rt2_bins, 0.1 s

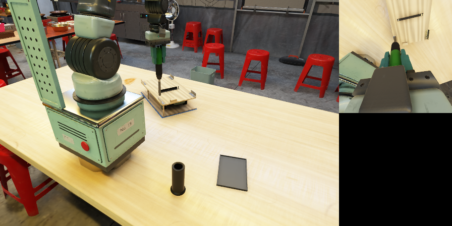R 368 1 264, 0 0 -100, 84 -54 0, 30. Camera -430 -567 579, 72 46 -51, 54 -84 -1

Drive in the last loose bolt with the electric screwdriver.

0 128 127 125 128 128 128 200
